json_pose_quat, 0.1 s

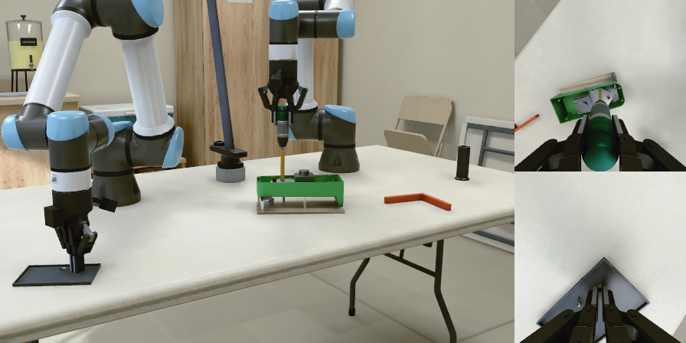R 564 -656 28, 0 -1 -100, 95 30 0, 5. L 401 -53 262, 0 0 -100, -71 -71 0, 33. Camera 1699 -909 452, -84 50 -21, 51 86 0
{"right": {"position": [0.564, -0.656, 0.028], "rotation": [0.002, 0.593, 0.805, -0.002], "gripper": 0.005}, "left": {"position": [0.401, -0.053, 0.262], "rotation": [0.000, 0.924, -0.382, 0.000], "gripper": 0.033}}

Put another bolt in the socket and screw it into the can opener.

{"right": {"rotation": [0.003, 0.593, 0.805, -0.002], "gripper": 0.006}, "left": {"position": [0.401, -0.053, 0.263], "gripper": 0.023}}
